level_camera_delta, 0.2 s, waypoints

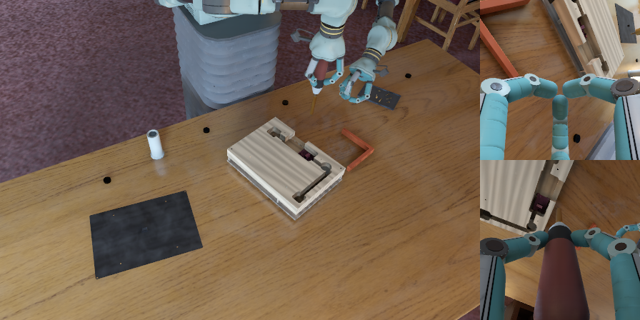R 237 691 872, -1 100 1, 80 0 60, 26, tips 0 -23 145, 20 11 146, -16 8 144. L 374 866 984, -48 60 -64, -43 -80 -42, 8, tips 0 12 132, 10 -6 132, -10 -6 132. Base. Camera 1002, 1 77 64, 100 -1 0

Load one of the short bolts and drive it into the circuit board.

R493515489500505500485t501527485i470477475m519488487 L524509515520486506501t500500500i500500500m500500500 B500500500
